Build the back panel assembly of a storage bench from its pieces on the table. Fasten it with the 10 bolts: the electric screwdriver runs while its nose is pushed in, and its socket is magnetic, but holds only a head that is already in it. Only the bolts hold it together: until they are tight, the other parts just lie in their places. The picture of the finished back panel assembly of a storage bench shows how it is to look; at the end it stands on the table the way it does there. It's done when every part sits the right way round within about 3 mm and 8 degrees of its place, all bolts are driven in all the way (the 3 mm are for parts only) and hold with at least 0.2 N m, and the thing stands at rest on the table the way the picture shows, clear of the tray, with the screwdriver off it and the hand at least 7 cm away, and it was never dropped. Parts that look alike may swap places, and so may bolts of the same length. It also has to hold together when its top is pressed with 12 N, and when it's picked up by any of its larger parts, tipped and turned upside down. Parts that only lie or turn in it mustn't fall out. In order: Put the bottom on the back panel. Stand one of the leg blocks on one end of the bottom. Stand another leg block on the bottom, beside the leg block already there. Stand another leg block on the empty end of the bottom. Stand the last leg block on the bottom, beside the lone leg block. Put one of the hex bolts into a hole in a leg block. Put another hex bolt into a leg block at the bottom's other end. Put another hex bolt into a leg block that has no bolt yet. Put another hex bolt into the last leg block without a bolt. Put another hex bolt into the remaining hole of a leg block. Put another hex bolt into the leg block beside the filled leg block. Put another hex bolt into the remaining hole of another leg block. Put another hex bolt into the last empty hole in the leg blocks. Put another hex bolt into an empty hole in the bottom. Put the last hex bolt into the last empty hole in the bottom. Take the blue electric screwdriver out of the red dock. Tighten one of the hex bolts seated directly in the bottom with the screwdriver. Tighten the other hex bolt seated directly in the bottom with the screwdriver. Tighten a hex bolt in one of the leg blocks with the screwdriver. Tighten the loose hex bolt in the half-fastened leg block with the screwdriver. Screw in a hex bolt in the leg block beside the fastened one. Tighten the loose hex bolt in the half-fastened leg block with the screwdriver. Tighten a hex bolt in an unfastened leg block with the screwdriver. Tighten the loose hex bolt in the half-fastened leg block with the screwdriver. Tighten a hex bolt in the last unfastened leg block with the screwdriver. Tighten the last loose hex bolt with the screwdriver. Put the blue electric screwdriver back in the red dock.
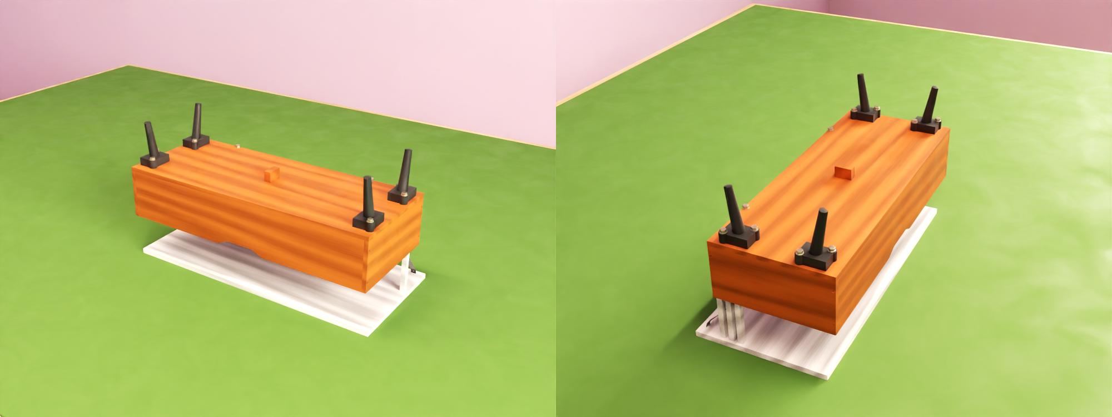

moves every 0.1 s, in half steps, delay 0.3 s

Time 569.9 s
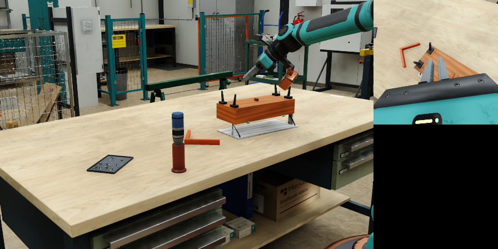C515 R551572676433569529520479596016

R397504427541470473500
R397504427539470474500
R399506427538470472500
R401510426538470472500
R401510426538470470500
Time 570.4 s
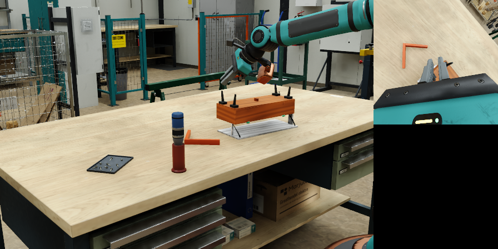C515 R526572659441571538488445583013

R401514428535468468500
R399516429535468468500
R400520431533468467500
R399520429533470467500
R402522430532470465500
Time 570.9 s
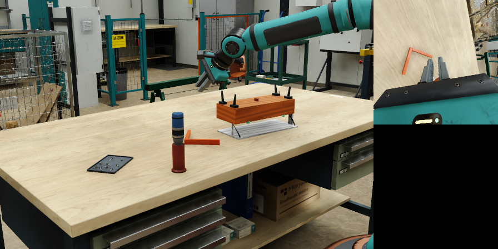C515 R505576644449573545458433560013

R402524430530470465500
R404528431530468464500
R405530433528468464500
R405532433528468462500
R405532433528468462500
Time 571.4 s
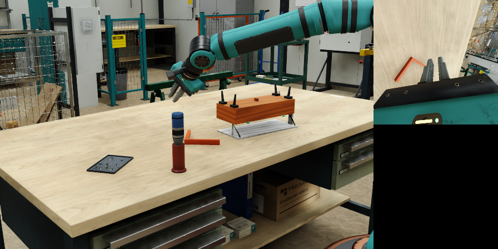C515 R482581628458574553428438529013

R405534433527468460500
R405536435525470461500
R408540437525470459500
R410544438522470457500
R411548436522470457500
